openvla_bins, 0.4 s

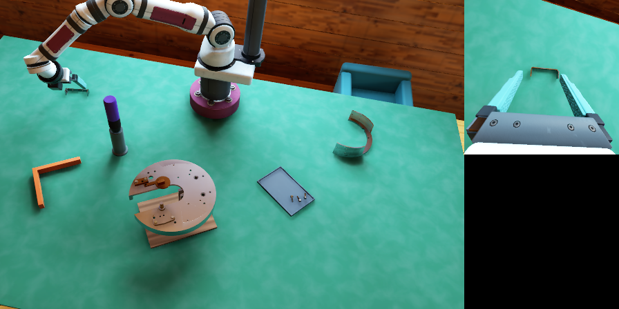R -527 -225 1406, -2 9 100, 100 3 2, 80. Camera 1042, 7 -63 -77

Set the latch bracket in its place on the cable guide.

132 137 127 187 128 133 254
